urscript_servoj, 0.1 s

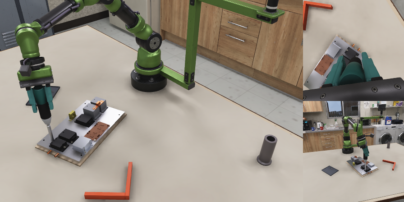R joints 6 37 16 69 -13 77 96, 539 108 192, 14 31 -94, 92 -39 0, 38. Camera 781 890 757, -54 -60 -59, -74 67 0
servoj([0.0963, 0.6396, 0.2872, 1.2106, -0.2280, 1.3354, 1.6711])
rq_move(152)

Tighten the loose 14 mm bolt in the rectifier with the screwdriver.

servoj([0.0967, 0.6433, 0.2869, 1.2193, -0.2246, 1.3223, 1.6743])
rq_move(255)
